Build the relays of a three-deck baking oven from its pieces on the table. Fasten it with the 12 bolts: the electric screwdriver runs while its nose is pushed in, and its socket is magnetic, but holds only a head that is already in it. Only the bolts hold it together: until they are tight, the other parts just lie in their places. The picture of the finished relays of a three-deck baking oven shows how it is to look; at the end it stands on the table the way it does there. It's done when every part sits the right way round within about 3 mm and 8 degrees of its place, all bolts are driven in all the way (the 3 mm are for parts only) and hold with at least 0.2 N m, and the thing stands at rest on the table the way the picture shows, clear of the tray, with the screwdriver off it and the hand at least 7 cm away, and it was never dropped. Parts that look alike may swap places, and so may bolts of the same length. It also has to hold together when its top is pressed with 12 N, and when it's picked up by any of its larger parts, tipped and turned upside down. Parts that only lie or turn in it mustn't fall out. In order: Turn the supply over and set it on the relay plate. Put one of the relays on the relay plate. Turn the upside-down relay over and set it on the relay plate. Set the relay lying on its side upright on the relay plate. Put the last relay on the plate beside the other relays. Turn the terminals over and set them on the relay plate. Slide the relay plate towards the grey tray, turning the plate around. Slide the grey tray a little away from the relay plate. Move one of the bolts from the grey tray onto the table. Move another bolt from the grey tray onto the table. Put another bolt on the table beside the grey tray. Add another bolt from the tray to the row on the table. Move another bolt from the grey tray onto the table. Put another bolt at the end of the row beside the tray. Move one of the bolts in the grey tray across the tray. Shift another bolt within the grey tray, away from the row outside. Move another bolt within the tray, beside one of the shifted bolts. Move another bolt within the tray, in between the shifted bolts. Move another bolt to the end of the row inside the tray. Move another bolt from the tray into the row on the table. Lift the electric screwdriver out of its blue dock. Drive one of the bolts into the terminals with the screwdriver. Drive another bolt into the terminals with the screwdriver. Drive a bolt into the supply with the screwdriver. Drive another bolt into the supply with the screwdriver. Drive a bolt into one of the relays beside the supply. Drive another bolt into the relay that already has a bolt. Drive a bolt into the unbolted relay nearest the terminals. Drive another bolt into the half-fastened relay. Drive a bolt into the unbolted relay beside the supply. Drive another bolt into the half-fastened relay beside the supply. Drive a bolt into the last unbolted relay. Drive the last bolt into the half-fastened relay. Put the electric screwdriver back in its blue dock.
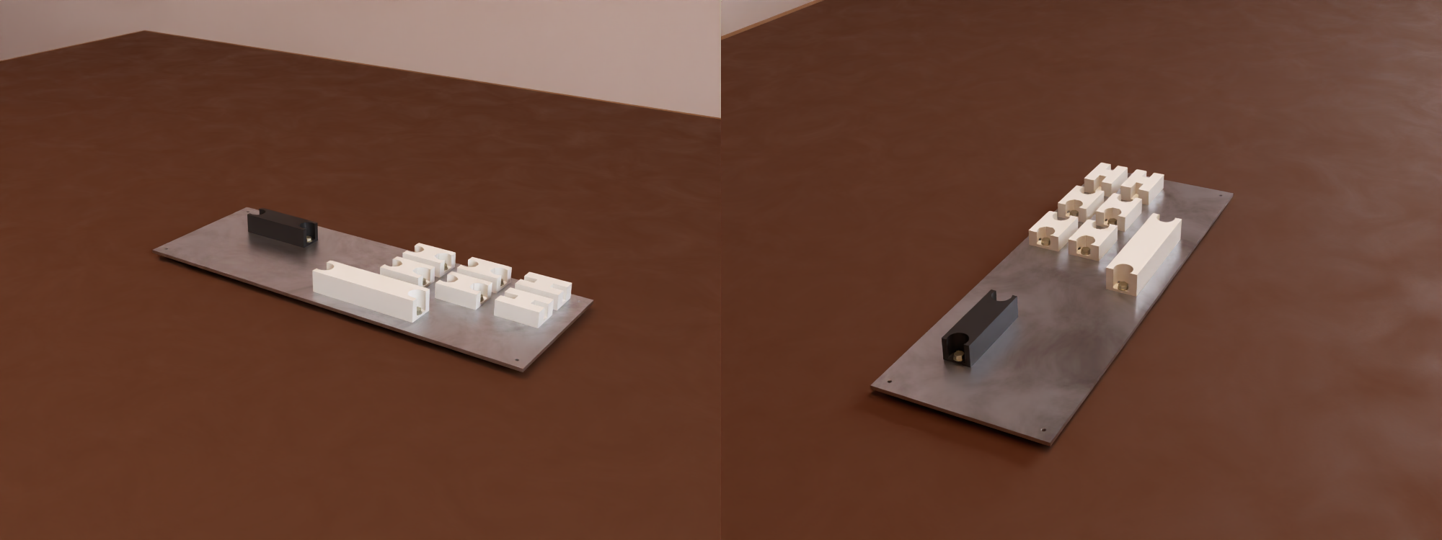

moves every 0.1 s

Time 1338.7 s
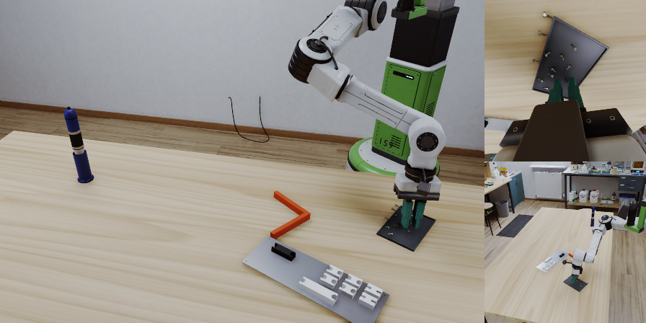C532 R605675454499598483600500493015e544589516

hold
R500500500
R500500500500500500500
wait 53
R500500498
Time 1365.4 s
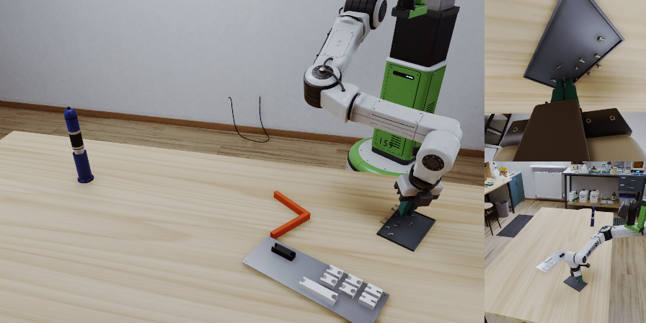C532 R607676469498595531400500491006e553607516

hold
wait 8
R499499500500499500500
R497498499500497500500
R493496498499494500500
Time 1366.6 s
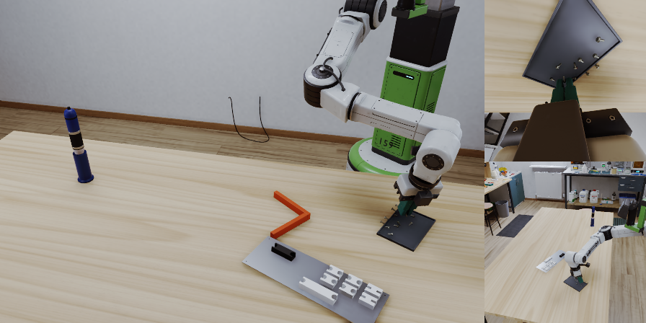C532 R606676469497595531401500488006e553606516

R490496496499491500500
R487496495499487500500
R484496495499484500500
R482497494499482500500
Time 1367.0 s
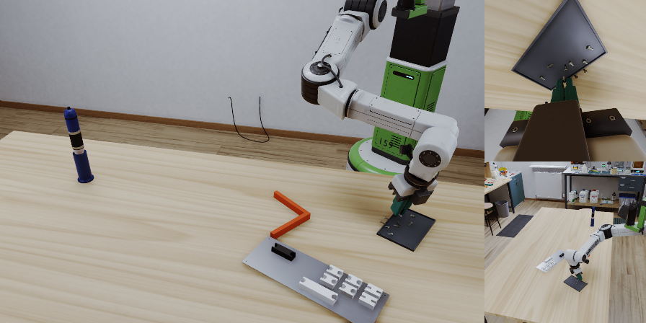C532 R600674467491596528405500468006e551604516

R481498492500481500500e496490498
R481500492500481501500
R482501493500481501500
R482502493500482500500
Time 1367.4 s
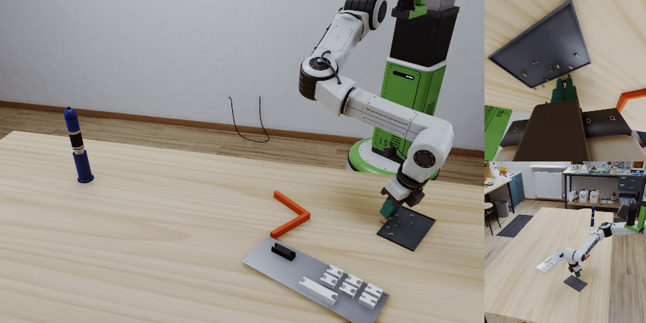C532 R592674464483596524418500443006e550601516

R482503492500482501500
R484505493501484501500
R487506494501486501500
R491507496500490501500
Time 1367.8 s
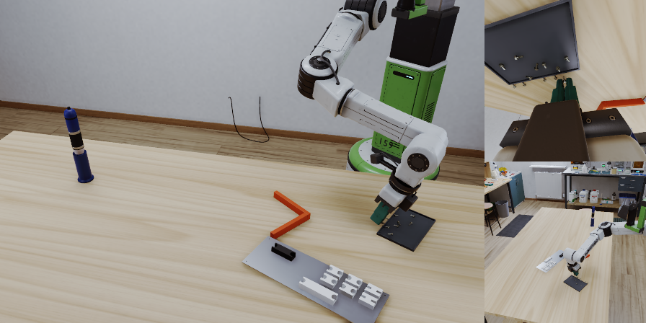C532 R586677461477595521432500426006e549600516

R495507498500494500500
R498506499500497500500
R499505500e501499499
R500504500
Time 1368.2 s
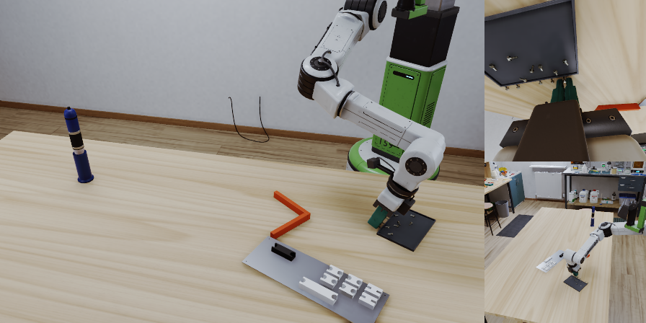C532 R585679461476595520435500424006e549601516

R500502500
hold
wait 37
R500500501500500500505
hold
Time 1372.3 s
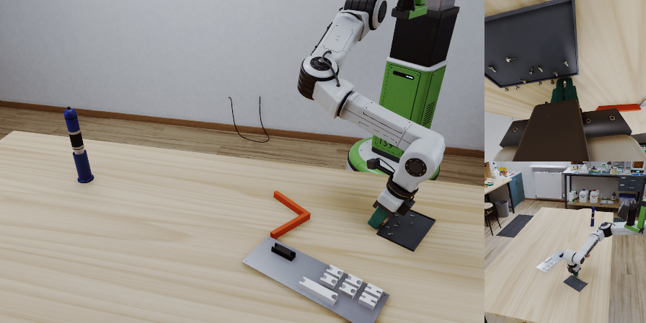C532 R585680461476595520435500424006e550601516

hold
hold
R500499500
R500497500
R500495500
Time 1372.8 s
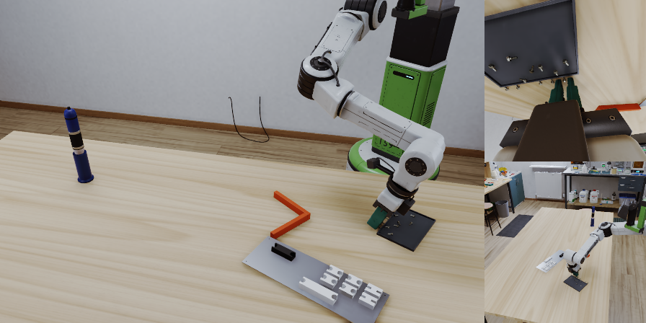C532 R585679461476595520435500424011e549601516

R501492500500501500500
R502489499499504500504
R503488499498509500500
R505488500496514500500
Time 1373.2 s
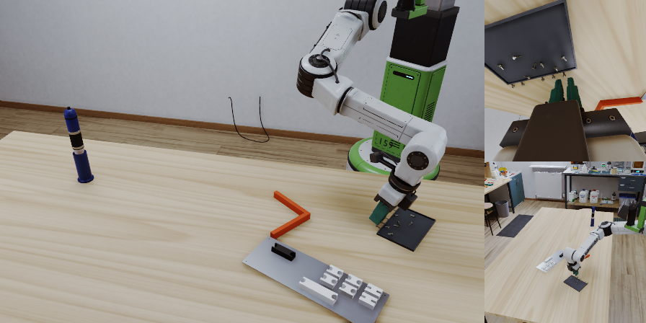C532 R586675460478596520429498430014e549599516

R510491501495521499500
R513493501494528499500e497503503
R515496500493532499500
R516497500494533499500
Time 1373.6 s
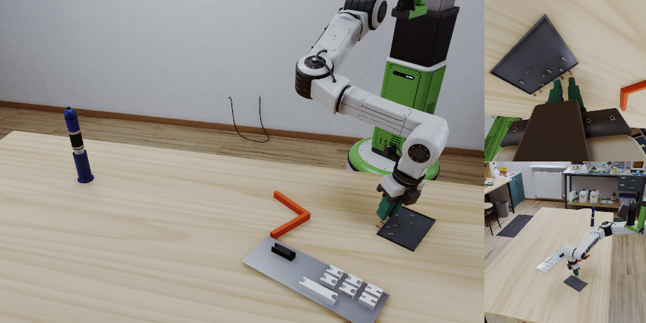C532 R591672460487598518407494465015e547601517

R517498500495534498500e499509504
R516498500495535498500
R516500500496535499500
R516501500497534498500
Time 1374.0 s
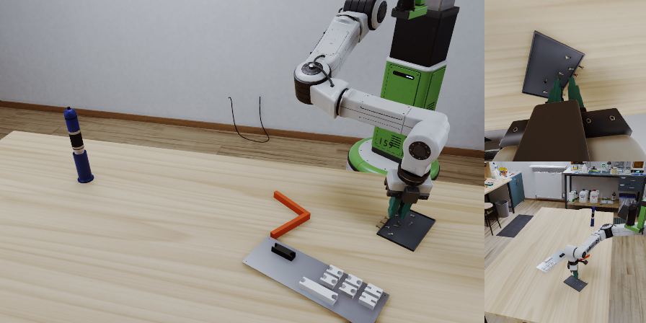C532 R598672460497599516401495515015e547605519

R516502500498534498500e501511505
R516503500499535497500
R517504501500533497500
R514505501500530498500
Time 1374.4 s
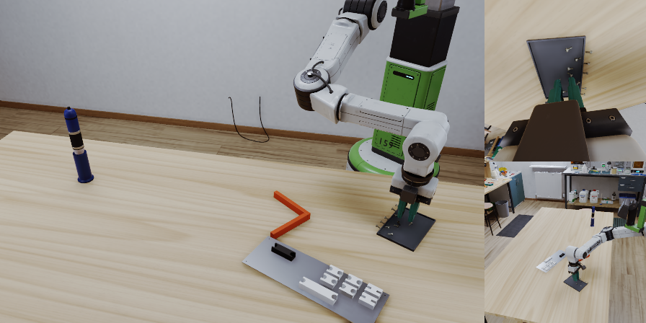C532 R605673460508599513420499560015e548611521

R511505500500525498500e502510504
R509505499501519498500
R506504500501512499500
R503502500500506499500
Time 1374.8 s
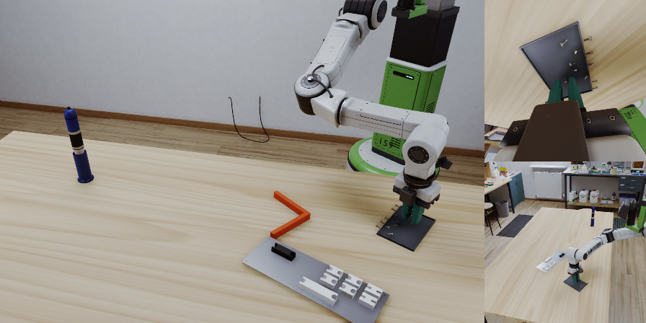C532 R608675460513598511437499578015e549615522

hold
hold
hold
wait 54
R501501501
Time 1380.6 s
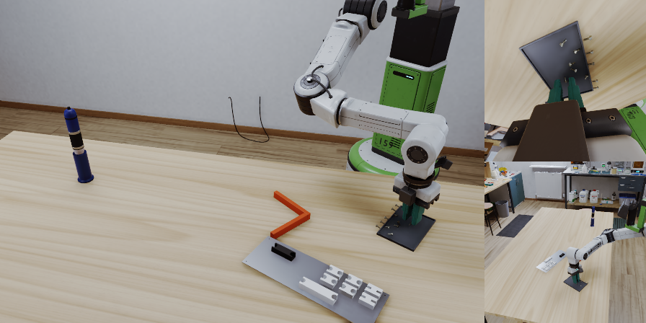C532 R608675460514598511437500578015e549615523

R502502502
R504503504
R506504505
R505505505
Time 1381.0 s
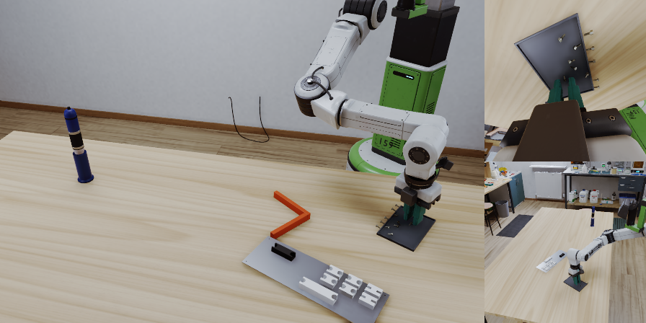C532 R610677462514598511437500578015e550616523

R503507503
R501506501
R501505500
hold
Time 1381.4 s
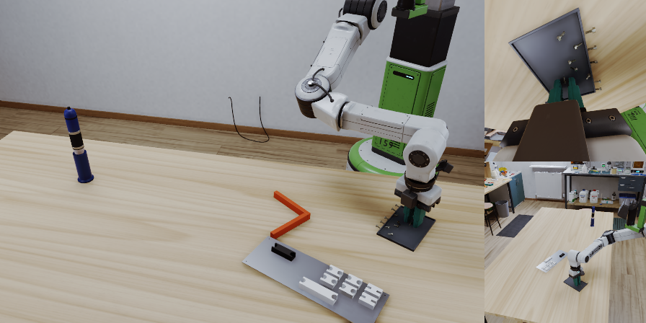C532 R611679462514598511437500578015e550618524

hold
R500500500500500500491
hold
hold
hold
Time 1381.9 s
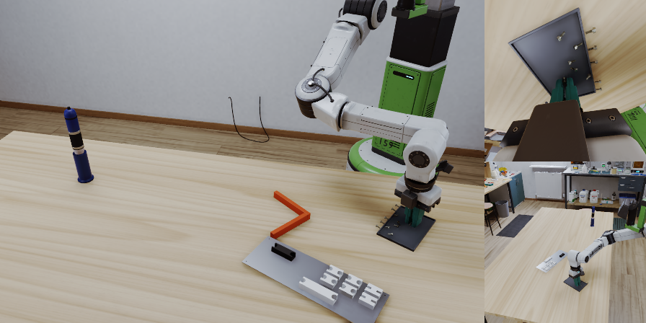C532 R611679462514598511437500578007e550618524

hold
hold
R500499501
R500497501
R500494501
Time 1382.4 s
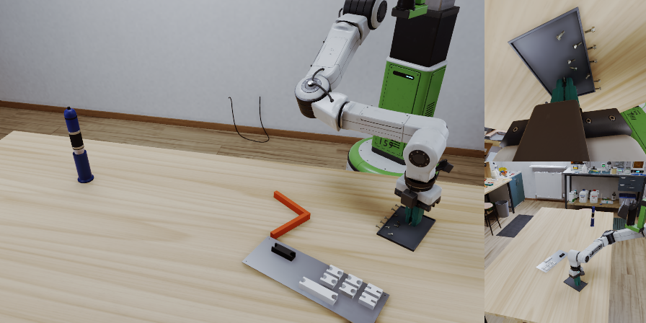C532 R611679462514598511437500578006e550618524

R500493500
R500494500
R500496500
hold
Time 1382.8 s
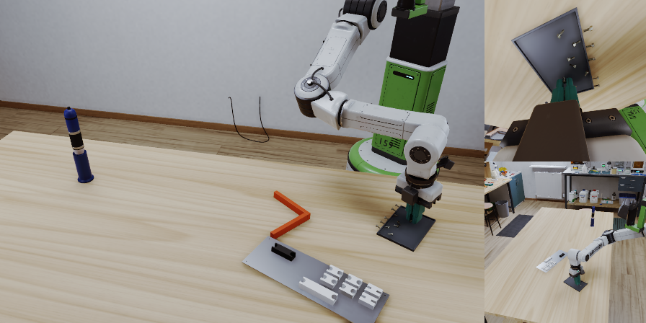C532 R611677462514598511437500578006e550617524

hold
R500500500
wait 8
R499498500500498500500
R497497500499494501500
R493496499498488501500e495490497
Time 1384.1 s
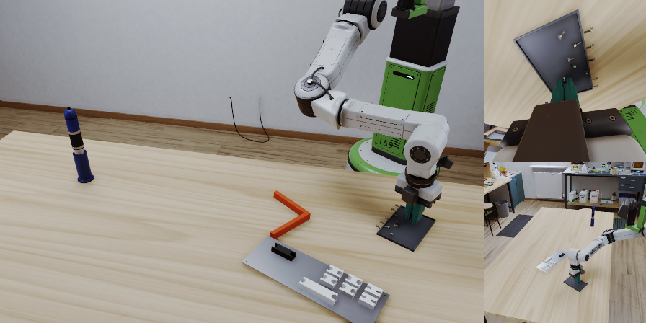C532 R610676462513599511434500576006e549616523

R489495499498481501500
R485494498498474501500
R482495497498468501500
R479496497498466501500
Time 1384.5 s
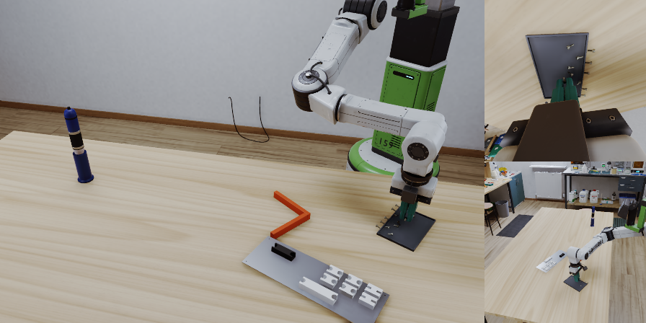C532 R604674461507599511412501547006e547611522

R478496497498465501500e492484497
R479497497499465502500
R479498495500464502500
R478500495501464502500
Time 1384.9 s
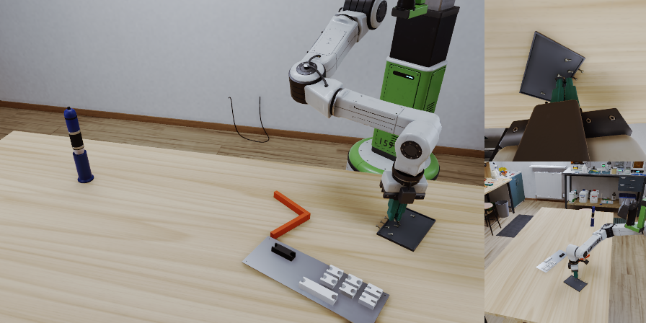C532 R595673460499599512400500498006e544606521

R478501495501465501500e495488498
R478503495502465501500
R479505494502465501500
R483506494502469501500
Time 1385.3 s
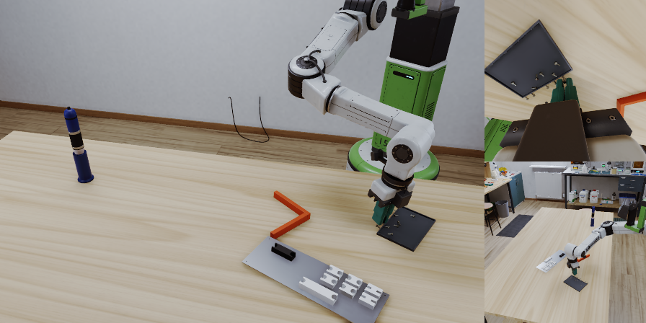C532 R586675458492599512414499449006e543602520

R486507495502474501500e501494497
R490508497502481501500
R493507498501488501500
R497507499500494501500
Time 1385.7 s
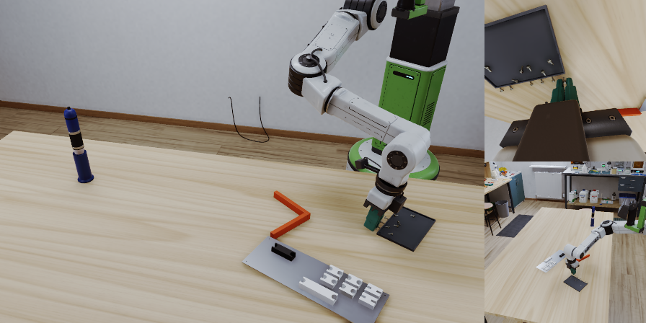C532 R581678456487599511433500426006e543600520

R500506500
R500504500
R500502500
hold
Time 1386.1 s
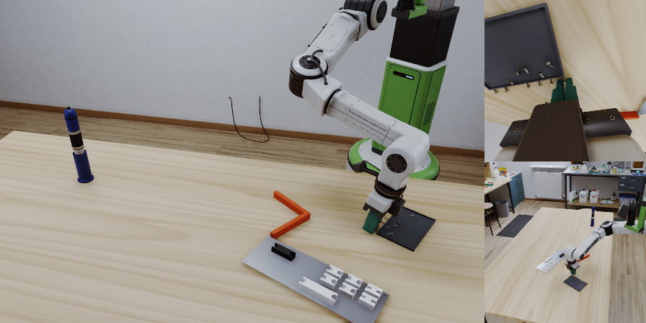C532 R581680456487598511434499425006e544601520

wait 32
R500500500500500500505
hold
hold
hold
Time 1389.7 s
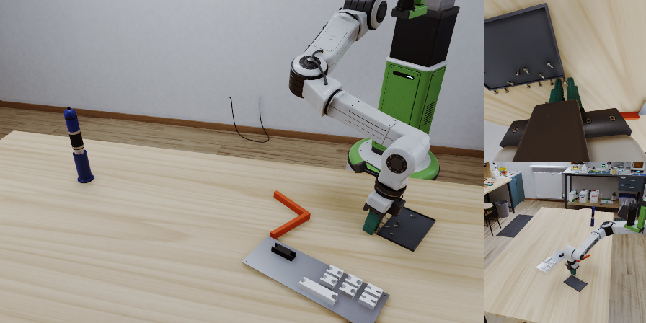C532 R581680456487598511434499425011e544601520

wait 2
R500499501
R500497501
R500494500
R501491500
